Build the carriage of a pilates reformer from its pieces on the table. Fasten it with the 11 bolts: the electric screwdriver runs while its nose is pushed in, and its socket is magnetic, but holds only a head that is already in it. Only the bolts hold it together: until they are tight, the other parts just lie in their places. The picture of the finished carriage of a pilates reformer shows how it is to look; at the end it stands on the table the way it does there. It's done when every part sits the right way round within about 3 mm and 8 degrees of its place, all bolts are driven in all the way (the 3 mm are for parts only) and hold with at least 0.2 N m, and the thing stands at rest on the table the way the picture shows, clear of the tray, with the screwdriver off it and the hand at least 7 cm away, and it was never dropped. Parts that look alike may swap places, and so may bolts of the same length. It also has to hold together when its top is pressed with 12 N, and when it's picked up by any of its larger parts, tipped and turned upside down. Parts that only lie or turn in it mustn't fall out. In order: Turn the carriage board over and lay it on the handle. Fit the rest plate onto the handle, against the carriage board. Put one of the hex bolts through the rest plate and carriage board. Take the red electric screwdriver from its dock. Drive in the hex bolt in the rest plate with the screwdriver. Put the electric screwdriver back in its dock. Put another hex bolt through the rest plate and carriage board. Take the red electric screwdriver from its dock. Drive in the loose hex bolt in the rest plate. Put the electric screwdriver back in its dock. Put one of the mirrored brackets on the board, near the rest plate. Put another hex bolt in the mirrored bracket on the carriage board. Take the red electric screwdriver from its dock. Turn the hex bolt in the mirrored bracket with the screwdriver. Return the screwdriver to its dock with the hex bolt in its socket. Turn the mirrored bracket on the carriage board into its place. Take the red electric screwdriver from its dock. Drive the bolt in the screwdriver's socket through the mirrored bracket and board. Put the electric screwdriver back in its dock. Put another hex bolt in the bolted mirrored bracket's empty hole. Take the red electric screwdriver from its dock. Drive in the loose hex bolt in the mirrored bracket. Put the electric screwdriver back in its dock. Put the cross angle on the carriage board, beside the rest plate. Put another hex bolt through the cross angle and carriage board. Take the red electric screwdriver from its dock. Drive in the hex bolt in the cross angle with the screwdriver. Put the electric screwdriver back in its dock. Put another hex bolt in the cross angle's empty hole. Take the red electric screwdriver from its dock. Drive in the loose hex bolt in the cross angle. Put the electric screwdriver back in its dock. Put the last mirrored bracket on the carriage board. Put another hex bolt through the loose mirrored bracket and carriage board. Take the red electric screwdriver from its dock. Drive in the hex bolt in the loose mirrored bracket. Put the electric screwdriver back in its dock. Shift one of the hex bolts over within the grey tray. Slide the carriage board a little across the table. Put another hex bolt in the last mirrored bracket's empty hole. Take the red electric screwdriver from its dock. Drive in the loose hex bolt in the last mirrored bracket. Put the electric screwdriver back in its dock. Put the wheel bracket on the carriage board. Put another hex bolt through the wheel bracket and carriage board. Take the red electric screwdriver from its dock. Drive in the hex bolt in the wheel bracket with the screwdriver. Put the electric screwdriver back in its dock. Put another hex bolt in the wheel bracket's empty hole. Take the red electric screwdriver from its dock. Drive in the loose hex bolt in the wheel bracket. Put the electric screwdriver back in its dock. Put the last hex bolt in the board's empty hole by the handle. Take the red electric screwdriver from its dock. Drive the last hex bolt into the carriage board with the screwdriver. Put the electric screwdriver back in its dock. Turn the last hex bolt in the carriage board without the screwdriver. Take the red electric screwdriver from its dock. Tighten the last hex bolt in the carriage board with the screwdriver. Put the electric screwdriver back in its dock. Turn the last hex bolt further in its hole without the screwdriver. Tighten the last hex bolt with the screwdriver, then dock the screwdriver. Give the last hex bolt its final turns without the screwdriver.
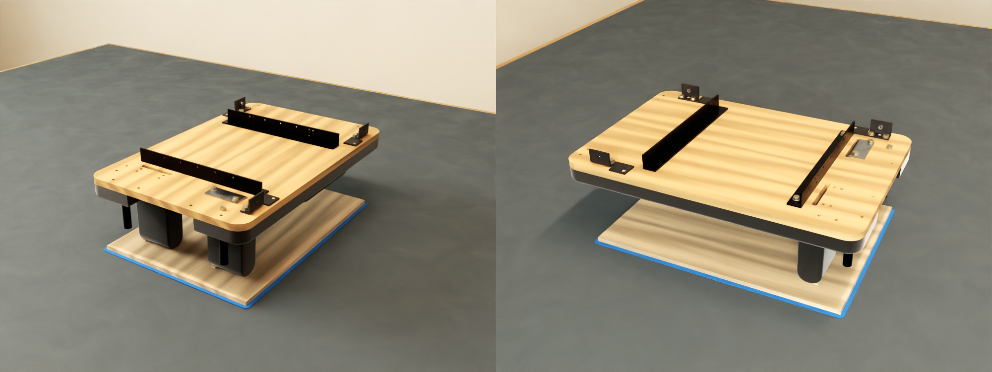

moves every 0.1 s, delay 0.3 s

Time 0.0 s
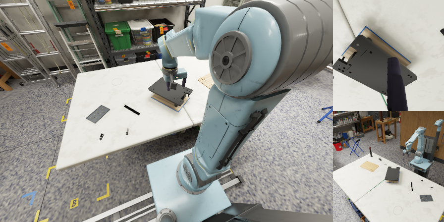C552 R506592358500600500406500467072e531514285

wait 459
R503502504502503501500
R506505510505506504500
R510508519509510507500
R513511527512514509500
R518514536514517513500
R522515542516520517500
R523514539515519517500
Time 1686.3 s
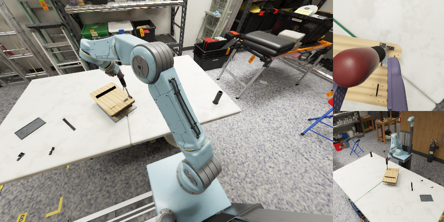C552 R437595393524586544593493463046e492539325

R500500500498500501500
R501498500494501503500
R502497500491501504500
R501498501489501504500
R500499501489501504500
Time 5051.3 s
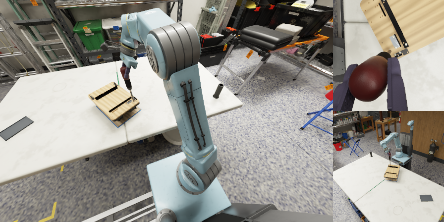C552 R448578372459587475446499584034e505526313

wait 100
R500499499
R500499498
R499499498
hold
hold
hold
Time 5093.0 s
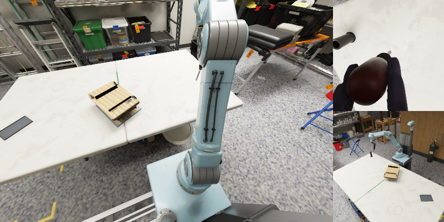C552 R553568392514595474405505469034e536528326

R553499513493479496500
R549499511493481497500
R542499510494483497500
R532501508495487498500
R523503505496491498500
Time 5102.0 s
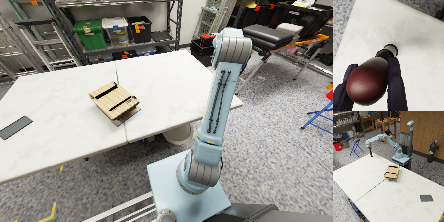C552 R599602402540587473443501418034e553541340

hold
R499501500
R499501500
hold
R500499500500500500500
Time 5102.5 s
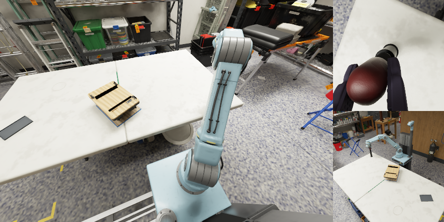C552 R599602402540588473443501418034e554541340

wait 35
R500500500500500500515
R500500500500500500512
hold
hold
R500500499
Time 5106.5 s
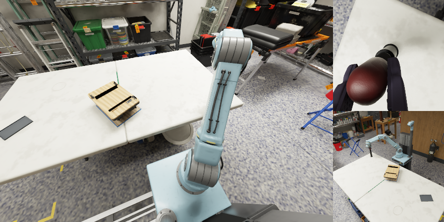C552 R599603402540587473443501418040e554541340

hold
R499499498
R498498498
R498495498
R499491499
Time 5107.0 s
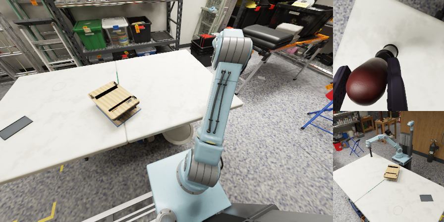C552 R599602402540587473443501418046e554541340

R499485499
R500480500
R500476500
R500474500
R500474500
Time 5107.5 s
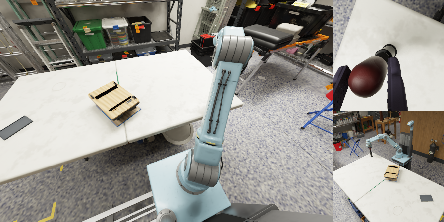C552 R598598401540587473443501418046e553539339

R500479500
R495485499499498502464
R483491497498493504500
R469498494497489506500
R457507491496486507500
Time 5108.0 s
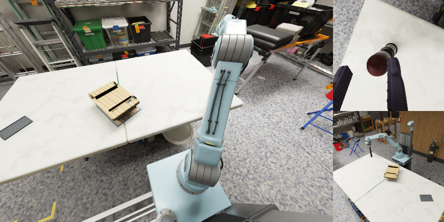C552 R598585401540587473443501418046e552538337

R451513489495483508500
R448513487496481509500
R447511487496482510500
R445511488496482510500
R446513490497481509500
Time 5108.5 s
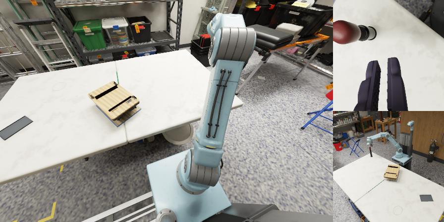C552 R580586397536590476464490407010e545532330

R447513489497481508500
R447514489497481508500
R447513490498481509500
R449511490498481508500
R448509489498481508500
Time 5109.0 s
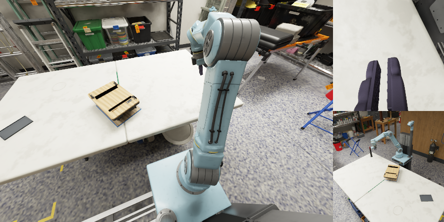C552 R551593391528594481501480402010e538526322

R447510488499480508500
R448511487499480507500
R448512487499481507500
R446513488500480507500
R445514488500480507500
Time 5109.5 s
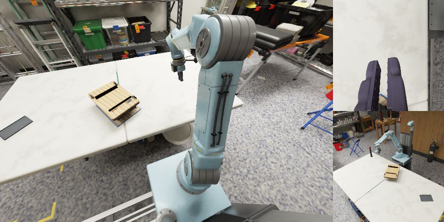C552 R522599385520597487540480410010e533524318

R446516489500480507500
R449516489501480506500
R448514488501480506500e489506510
R447512487501480506500
R448511488502480506500
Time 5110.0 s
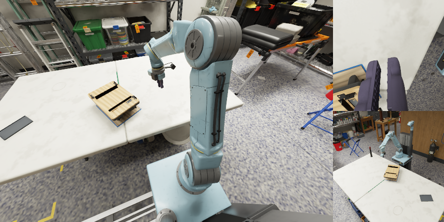C552 R493607379511599492572486432010e526525319

R449511488502480505500
R456510490502483504500
R465512492502486504500
R477516494501491503500
R489517497501495501500
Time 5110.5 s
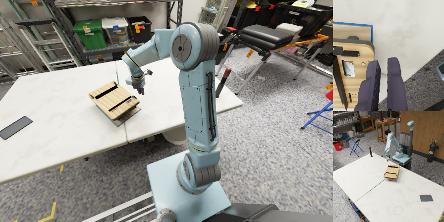C552 R464614372503600498593496465010e518529325

R497513499
R500508500500500501500
R501505500
R501503500
hold
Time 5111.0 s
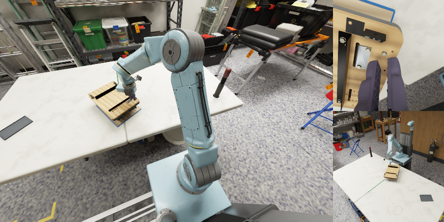C552 R453621370500600501598500480010e513533329

hold
hold
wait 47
R500501500500499500500
R499502500500496500500
R499503500500494500500
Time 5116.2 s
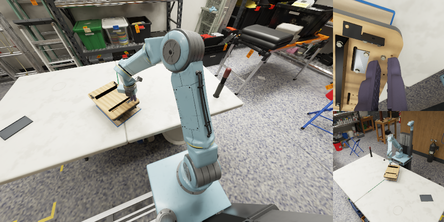C552 R453623370499600500598501479010e513533329

R499502500500494500500
R499502499500494500500
R499502500500493500500
R499502500500494500500
R499501500500495500500
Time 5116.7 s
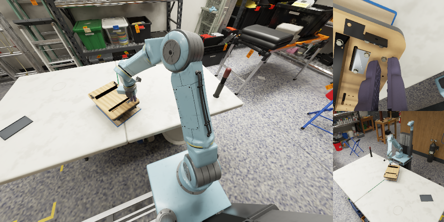C552 R452624370499600500599501487010e513534330

R500501499500496500500
hold
R500500500500499500500
hold
hold
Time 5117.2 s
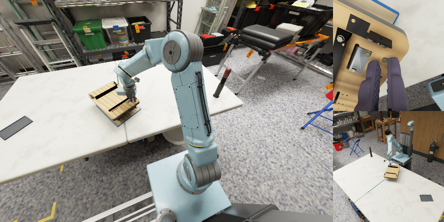C552 R452625369499600500600501497010e513535331

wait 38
R500500501
R500500502
hold
hold
hold
hold
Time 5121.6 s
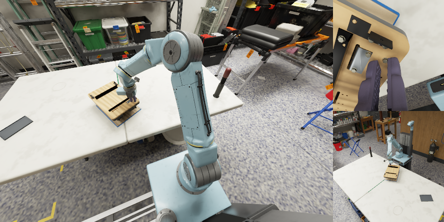C552 R452625370499600500600501498010e513535331

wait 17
R500502500
R500504500
R500504500e500505500
hold
hold
hold
hold
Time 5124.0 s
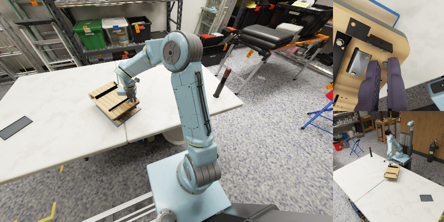C552 R452625370499600500600501498010e513535332

hold
hold
hold
hold
hold
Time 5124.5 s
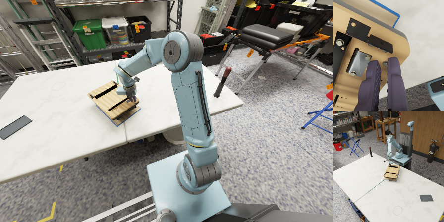C552 R452624370499600500600501498010e513535332

hold
hold
hold
hold
hold
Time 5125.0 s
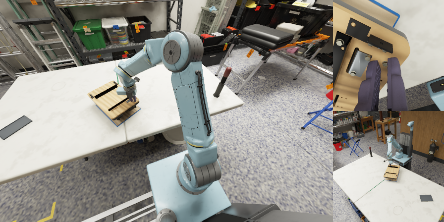C552 R452625370499600500600501498010e513535332

hold
R499500500
R498500500
R498501500
hold
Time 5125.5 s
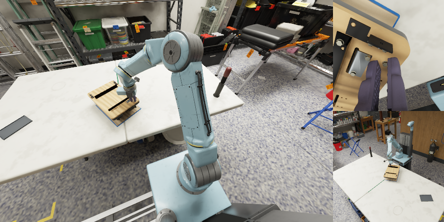C552 R452625370499600500600501498010e513535332

hold
R499500500500500500490
hold
hold
hold
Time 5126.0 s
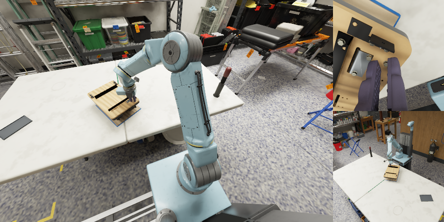C552 R452625370499600500600501498010e512535332

R499501500
hold
hold
hold
hold
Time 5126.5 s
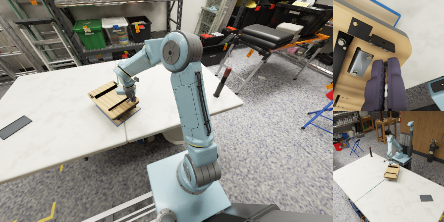C552 R452625370500600500600500498005e512535332

hold
hold
hold
hold
hold
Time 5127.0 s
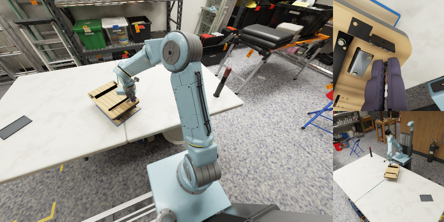C552 R452625370500600500600500498005e512535332

hold
hold
hold
hold
hold
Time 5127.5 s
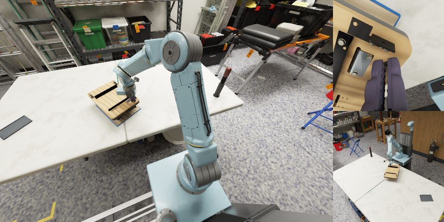C552 R452625370500600500600500498005e512535332

hold
hold
hold
hold
hold
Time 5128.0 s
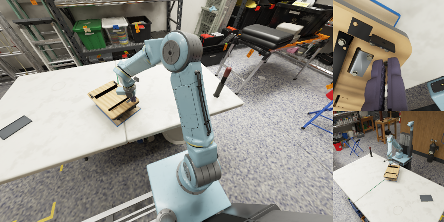C552 R452625370500600500600500498005e512535332

hold
hold
hold
R499501500500503500500
R499501499500519500500
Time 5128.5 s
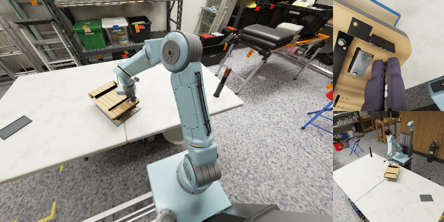C552 R452625370500600500600500498005e512535332

R499500499500535500500
R499500499500543500500
R499500499500545500500
R499500499500544500500
R499500498501545500500
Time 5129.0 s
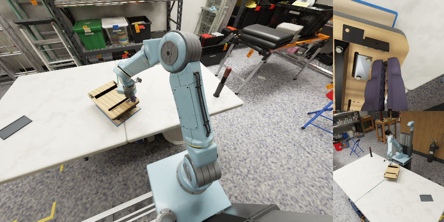C552 R452625370500600500596500471005e511534330

R498501498501545500500
R498500499500545501500
R498500499499544501500
R499500499500545500500
R499500499500544500500
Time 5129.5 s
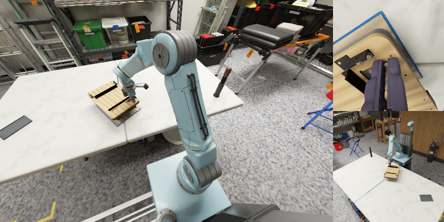C552 R452625369500600501541501409005e506532325

R499500499500544500500
R499500500499544500500
R498500500499545500500
R498500500500544500500
R498500500500544500500
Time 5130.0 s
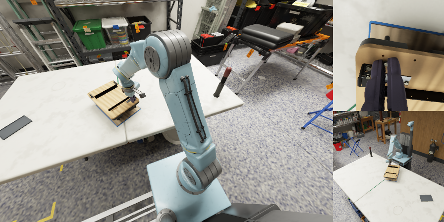C552 R451625369500600501460501408005e502531320

R498500501500545500500
R498500501499544500500
R499500501499544500500
R499500501500543500500
R499501501500545500500
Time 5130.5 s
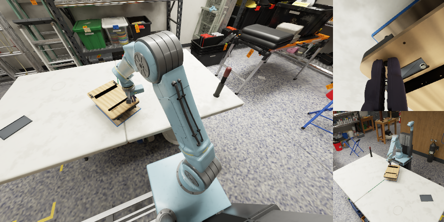C552 R451625369500600501405500469005e496532316

R499500501500545501500
R499500502500545500500
R499500502500544500500
R499500501500543500500
R499500501501544501500
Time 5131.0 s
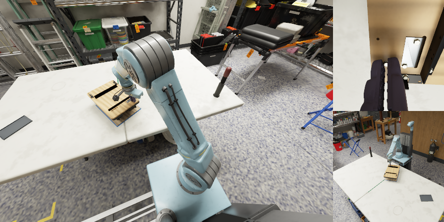C552 R450624370500600500414500551005e491532312

R500500501501544501500
R500500501500545500500
R501500501500545500500
R501500500500541500500
R500500500500525500500
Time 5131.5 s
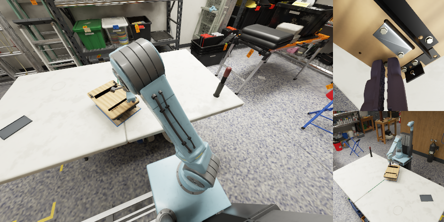C552 R450624370499600500480500598005e485534308

R500500500500508500500
hold
hold
hold
hold
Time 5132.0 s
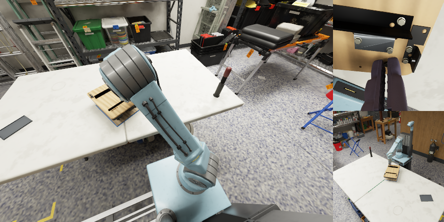C552 R451624370499600500536500593005e481535305

hold
hold
hold
hold
hold
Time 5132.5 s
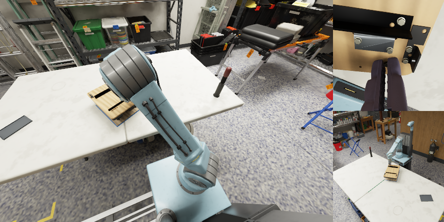C552 R451624370499600500536500593005e481535305

hold
hold
hold
hold
hold
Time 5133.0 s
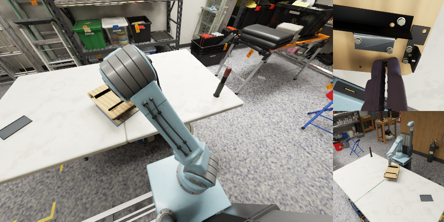C552 R451624370499600500536500593005e481535305

hold
hold
hold
hold
hold
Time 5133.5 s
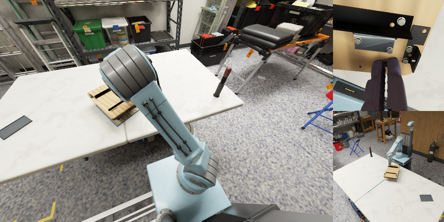C552 R451624370499600500536500593005e481535305

hold
hold
hold
hold
hold
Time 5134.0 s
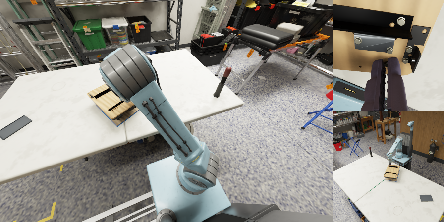C552 R451624370499600500536500593005e481535305

hold
hold
hold
hold
hold
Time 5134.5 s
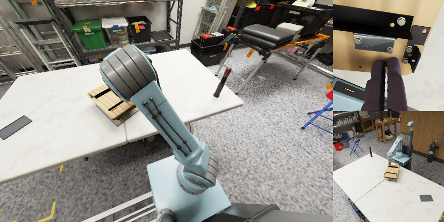C552 R451624370499600500536500593005e481535305

hold
hold
hold
hold
hold
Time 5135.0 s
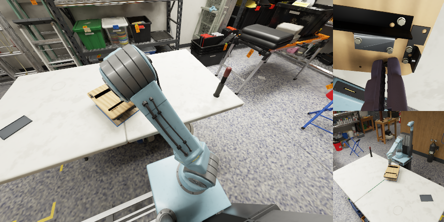C552 R451624370499600500536500593005e481535305

hold
R500501500500502500500
R500501500500505500500
R501502500500507500500
R501503500500508500500
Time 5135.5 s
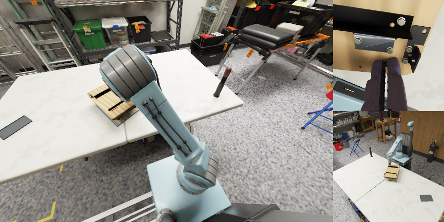C552 R451624370499600500536500593005e481535305

R501504500500508500500
R501505500500509500500
R501505500500509500500
R501504500500508499500
R501504500500508499500
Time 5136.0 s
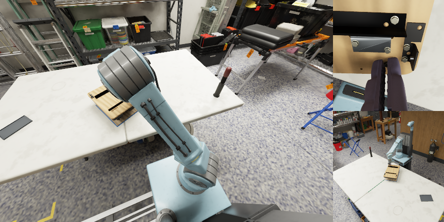C552 R451625370499600500547500588005e480536304

R501505500500509500500
R501504500500509500500
R501505500500508499500
R501505500500507499500
hold
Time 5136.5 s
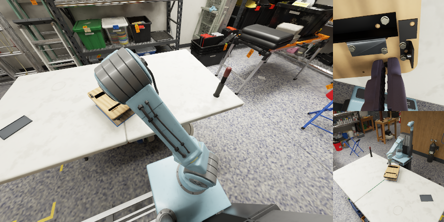C552 R451625371499600500561501579005e478536303

hold
hold
hold
hold
hold
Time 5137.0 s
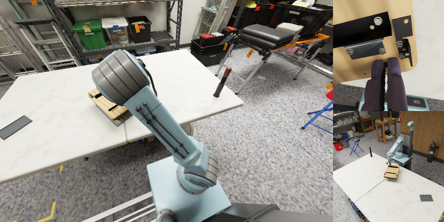C552 R451625370499600500568500573005e477537303

hold
hold
hold
hold
hold
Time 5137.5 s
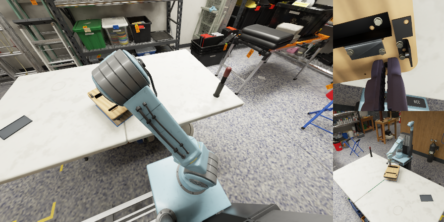C552 R451625370499600500568500573005e477537303

hold
hold
hold
hold
hold
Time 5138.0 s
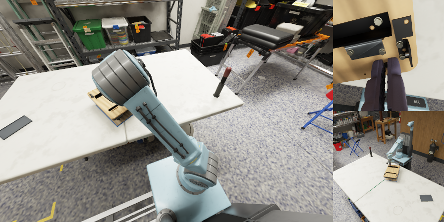C552 R451625370500600500568500573005e477537303

hold
hold
hold
hold
hold
